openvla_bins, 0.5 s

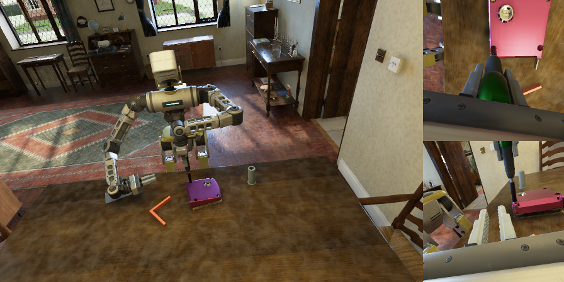R -318 202 1292, 92 -31 25, 38 50 -78, 17. L -135 110 1244, 11 82 57, 2 57 -82, 34. Base. Camera 987, -11 -82 -57

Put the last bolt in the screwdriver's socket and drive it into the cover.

128 128 128 128 128 128 40 129 133 132 128 128 128 56 128 128 128
